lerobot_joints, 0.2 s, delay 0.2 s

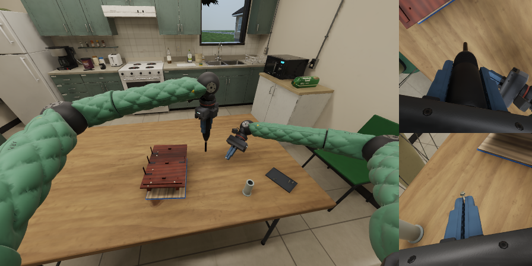R joints 72 59 -90 98 -46 77 -99, 665 -262 905, -47 67 -57, 81 58 0, 2. L joints 88 16 -82 102 -90 98 126, 682 -138 1106, 0 1 -100, 65 -76 0, 36. Torso joints 711. Base. Camera 152 -19 1484, 79 -13 -60, -16 -99 0
{"right_j1.pos": 71.6, "right_j2.pos": 58.9, "right_j3.pos": -89.8, "right_j4.pos": 98.4, "right_j5.pos": -45.9, "right_j6.pos": 77.4, "right_j7.pos": -98.9, "right_grip.pos": 2, "left_j1.pos": 88.4, "left_j2.pos": 16.0, "left_j3.pos": -81.6, "left_j4.pos": 102.5, "left_j5.pos": -90.2, "left_j6.pos": 98.3, "left_j7.pos": 126.4, "left_grip.pos": 33, "t1.pos": 710.5, "forward.pos": 0.0, "left.pos": 0.0, "turn_left.pos": 0.0}

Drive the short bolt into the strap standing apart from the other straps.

{"right_j1.pos": 67.4, "right_j2.pos": 50.4, "right_j3.pos": -86.2, "right_j4.pos": 93.0, "right_j5.pos": -32.6, "right_j6.pos": 77.9, "right_j7.pos": -99.7, "right_grip.pos": 0, "left_j1.pos": 88.6, "left_j2.pos": 16.0, "left_j3.pos": -81.5, "left_j4.pos": 102.5, "left_j5.pos": -90.0, "left_j6.pos": 98.4, "left_j7.pos": 126.5, "left_grip.pos": 24, "t1.pos": 709.0, "forward.pos": 0.0, "left.pos": 0.1, "turn_left.pos": 0.0}
